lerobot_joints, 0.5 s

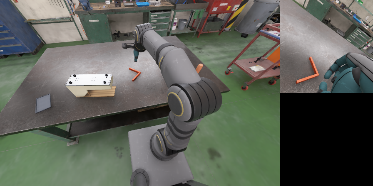R joints -3 2 5 90 -4 52 22, 517 70 1043, -1 16 -99, 98 -17 -4, 2, tips 15 29 90, 15 51 92, 5 36 62. Torso joints 426. Base. Camera 11 143 1389, 58 -12 -80, -20 -98 0
{"j1.pos": -3.1, "j2.pos": 2.1, "j3.pos": 4.6, "j4.pos": 89.9, "j5.pos": -4.3, "j6.pos": 52.1, "j7.pos": 22.3, "grip.pos": 3, "thumb_x.pos": 15.0, "thumb_y.pos": 28.6, "thumb_z.pos": 90.3, "index_x.pos": 15.4, "index_y.pos": 50.6, "index_z.pos": 91.5, "middle_x.pos": 5.3, "middle_y.pos": 36.2, "middle_z.pos": 62.3, "t1.pos": 426.1, "forward.pos": 0.0, "left.pos": 0.0, "turn_left.pos": 0.0}

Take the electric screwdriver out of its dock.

{"j1.pos": -3.1, "j2.pos": 2.2, "j3.pos": 4.6, "j4.pos": 89.8, "j5.pos": -4.4, "j6.pos": 52.1, "j7.pos": 22.4, "grip.pos": 3, "thumb_x.pos": 15.2, "thumb_y.pos": 28.0, "thumb_z.pos": 91.0, "index_x.pos": 15.4, "index_y.pos": 50.6, "index_z.pos": 91.5, "middle_x.pos": 5.3, "middle_y.pos": 36.3, "middle_z.pos": 62.2, "t1.pos": 426.1, "forward.pos": -6.6, "left.pos": -40.4, "turn_left.pos": 0.0}
